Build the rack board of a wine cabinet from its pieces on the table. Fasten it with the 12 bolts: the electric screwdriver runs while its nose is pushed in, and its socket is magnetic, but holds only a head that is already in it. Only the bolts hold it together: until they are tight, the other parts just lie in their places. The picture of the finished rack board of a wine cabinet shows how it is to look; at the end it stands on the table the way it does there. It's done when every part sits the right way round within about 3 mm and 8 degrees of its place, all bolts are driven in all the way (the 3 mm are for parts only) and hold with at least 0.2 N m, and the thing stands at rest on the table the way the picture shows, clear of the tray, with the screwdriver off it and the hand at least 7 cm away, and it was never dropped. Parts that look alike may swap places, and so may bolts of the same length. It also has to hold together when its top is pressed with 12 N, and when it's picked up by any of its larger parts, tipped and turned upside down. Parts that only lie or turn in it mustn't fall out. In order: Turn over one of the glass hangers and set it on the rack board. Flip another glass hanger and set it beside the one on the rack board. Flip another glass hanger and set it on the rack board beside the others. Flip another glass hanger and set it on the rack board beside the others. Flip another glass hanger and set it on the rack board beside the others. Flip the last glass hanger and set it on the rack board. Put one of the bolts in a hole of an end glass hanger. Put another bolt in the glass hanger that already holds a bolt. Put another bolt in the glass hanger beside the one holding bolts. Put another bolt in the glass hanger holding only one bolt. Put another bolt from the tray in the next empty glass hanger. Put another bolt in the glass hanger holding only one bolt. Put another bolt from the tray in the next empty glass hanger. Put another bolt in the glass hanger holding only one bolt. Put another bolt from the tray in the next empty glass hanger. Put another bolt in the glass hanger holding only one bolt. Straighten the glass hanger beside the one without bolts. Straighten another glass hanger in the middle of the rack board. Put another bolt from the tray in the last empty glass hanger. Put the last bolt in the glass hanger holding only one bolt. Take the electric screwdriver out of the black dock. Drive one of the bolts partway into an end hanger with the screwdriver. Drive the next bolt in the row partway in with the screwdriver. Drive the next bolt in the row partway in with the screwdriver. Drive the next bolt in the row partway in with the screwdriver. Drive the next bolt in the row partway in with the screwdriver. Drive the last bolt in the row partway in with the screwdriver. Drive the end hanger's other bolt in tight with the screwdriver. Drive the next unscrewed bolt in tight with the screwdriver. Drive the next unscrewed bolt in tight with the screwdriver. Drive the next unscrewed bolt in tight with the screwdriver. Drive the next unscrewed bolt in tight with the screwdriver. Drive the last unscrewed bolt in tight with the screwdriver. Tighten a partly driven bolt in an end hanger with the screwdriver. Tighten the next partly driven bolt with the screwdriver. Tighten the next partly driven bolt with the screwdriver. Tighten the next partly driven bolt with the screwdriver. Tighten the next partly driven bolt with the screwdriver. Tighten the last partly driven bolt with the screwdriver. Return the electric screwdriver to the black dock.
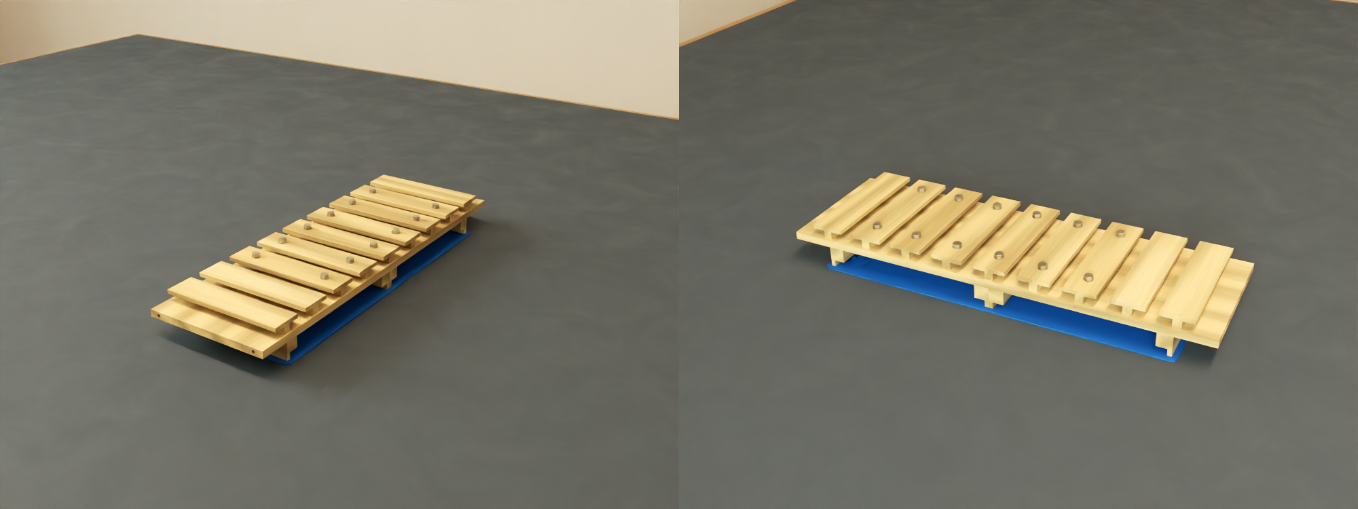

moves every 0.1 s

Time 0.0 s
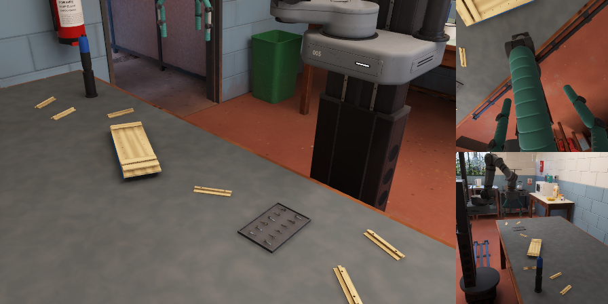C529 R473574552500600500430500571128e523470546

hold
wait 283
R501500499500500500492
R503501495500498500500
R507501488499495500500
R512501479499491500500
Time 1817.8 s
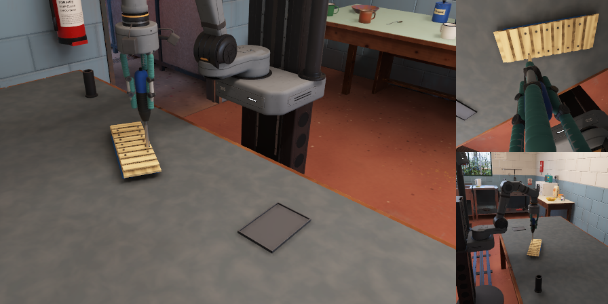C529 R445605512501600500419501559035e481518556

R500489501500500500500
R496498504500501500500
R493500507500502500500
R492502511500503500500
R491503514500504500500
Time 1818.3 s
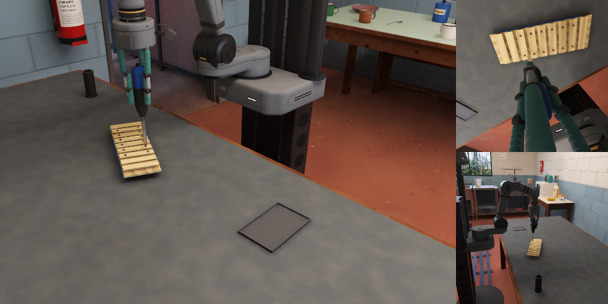C529 R442605515501600500421501562035e480517558

R492503513500504500500
R493502511500503501500
R496501506
hold
hold
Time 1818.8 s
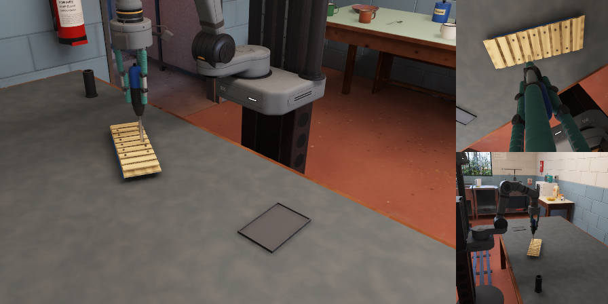C529 R439606519500600500424500564035e479517560

hold
hold
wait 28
R501499501500498500500
R501500501500494500500
R502501501499489500500
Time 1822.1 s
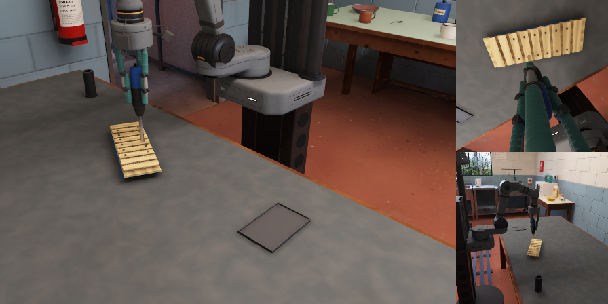C529 R440607519500600500420500559035e479517560

R503502500499484500500
R504502501500481500500
R504501500500479500500
R503501500500481500500
R503501501500486499500
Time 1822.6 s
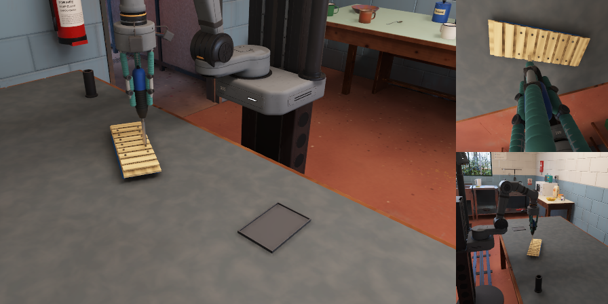C529 R442608519500600500404500529035e479517562

R502501501500491499500
hold
R500499500500499500500
hold
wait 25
R499499500
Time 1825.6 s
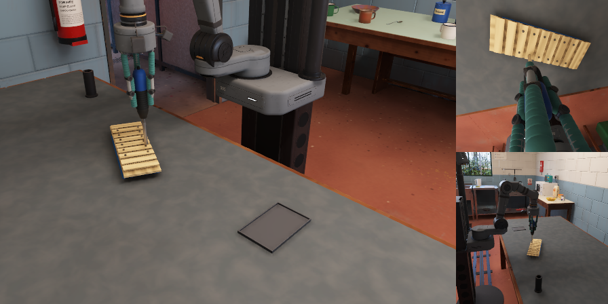C529 R442608519501600499403501523035e479517562

R498499499
hold
hold
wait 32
R500498501
hold
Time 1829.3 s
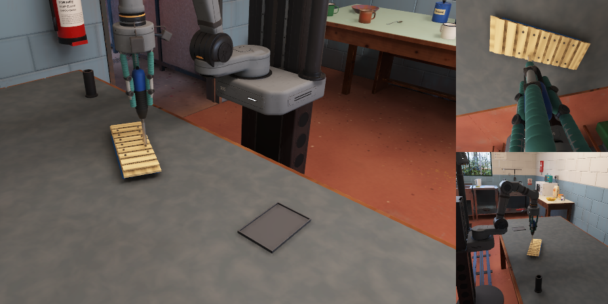C529 R441608519501600500403501523035e478517562

R500499501
hold
hold
hold
hold
hold
hold
hold
hold
hold
hold
hold
hold
hold
hold
hold
hold
hold
hold
hold
hold
hold
hold
hold
hold
hold
hold
hold
hold
hold
hold
hold
hold
hold
hold
hold
R501499499
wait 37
R501499501
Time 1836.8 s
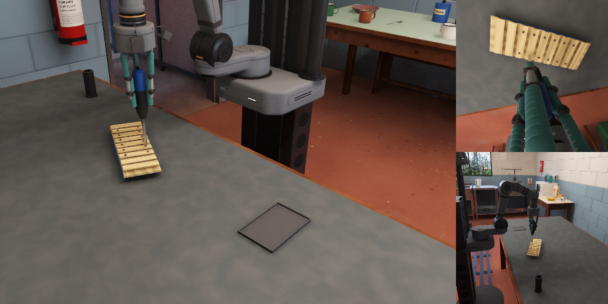C529 R442608519501600499403501523035e478517562

hold
hold
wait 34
R499499501
hold
hold
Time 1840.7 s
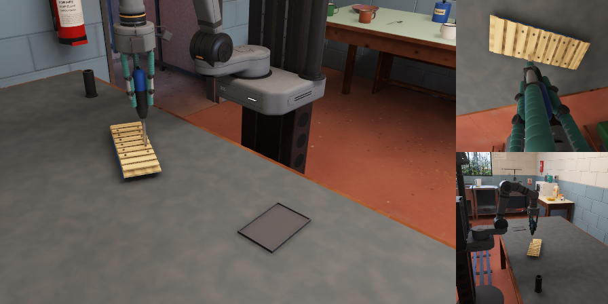C529 R441608520501600499403501523035e478517562

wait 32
R500498500
hold
hold
hold
hold
R500499500
hold
hold
hold
hold
hold
hold
hold
hold
hold
hold
hold
hold
hold
hold
hold
hold
hold
hold
hold
hold
hold
hold
hold
hold
hold
hold
hold
hold
R500499500
R500501500e500504502
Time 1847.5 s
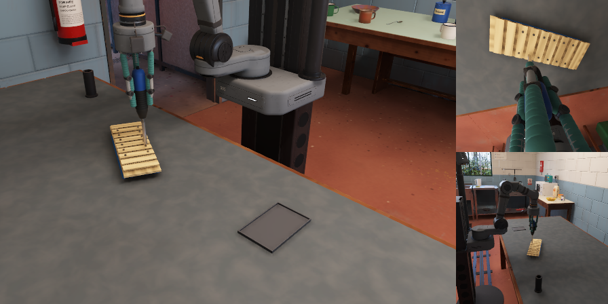C529 R441608519501600499403501523035e478517562

R500503500
R500503500e500506502
R500501500
hold
hold
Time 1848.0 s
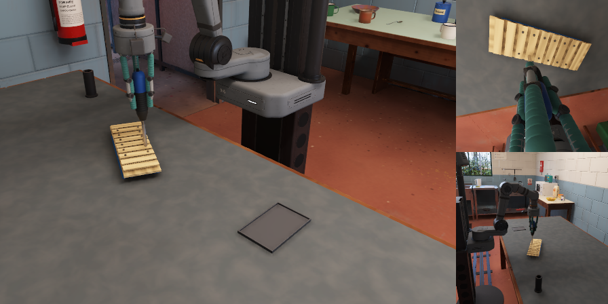C529 R441610519501600499403501523035e478519563

R500499500500500501500
hold
hold
hold
hold
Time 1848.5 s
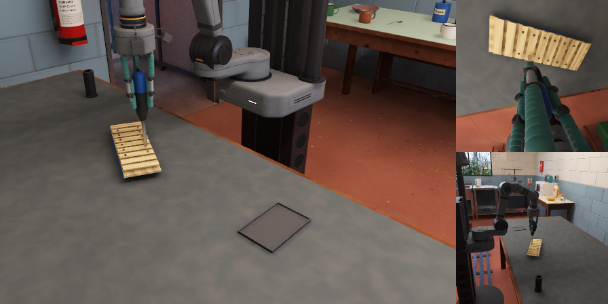C529 R441610519501600499403501523035e478519563

hold
hold
hold
hold
hold
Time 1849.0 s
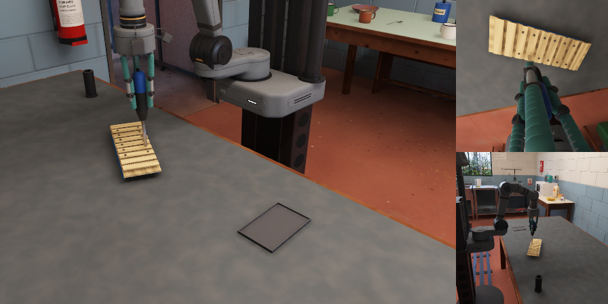C529 R441610519501600499403501523035e478519563

hold
hold
hold
hold
hold
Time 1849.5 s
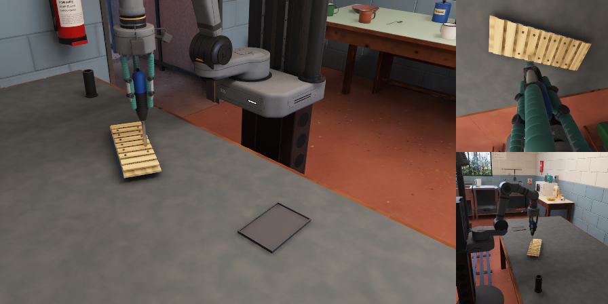C529 R441610519501600499403501523035e478519563

hold
hold
hold
hold
hold
